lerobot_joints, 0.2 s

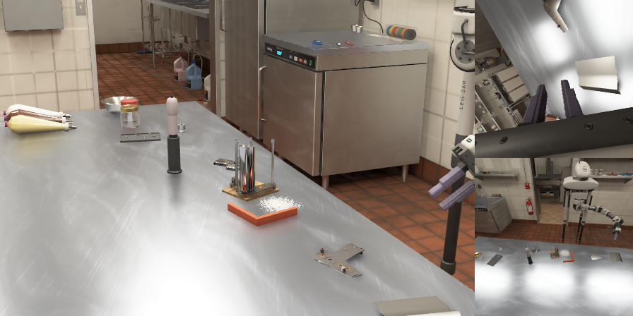R joints -111 79 90 97 69 51 -44, 647 410 202, 72 -24 -65, -60 26 -76, 24. Torso joints 690. Base. Camera 1420 1350 648, -34 -89 -30, -93 36 -1
{"j1.pos": -111.2, "j2.pos": 79.4, "j3.pos": 89.8, "j4.pos": 97.4, "j5.pos": 69.3, "j6.pos": 51.4, "j7.pos": -43.9, "grip.pos": 22, "t1.pos": 689.9, "forward.pos": 0.0, "left.pos": 0.0, "turn_left.pos": 0.0}

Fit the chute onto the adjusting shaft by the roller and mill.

{"j1.pos": -111.6, "j2.pos": 76.2, "j3.pos": 87.8, "j4.pos": 89.9, "j5.pos": 66.0, "j6.pos": 53.0, "j7.pos": -38.1, "grip.pos": 19, "t1.pos": 689.9, "forward.pos": 0.1, "left.pos": -0.1, "turn_left.pos": 0.0}
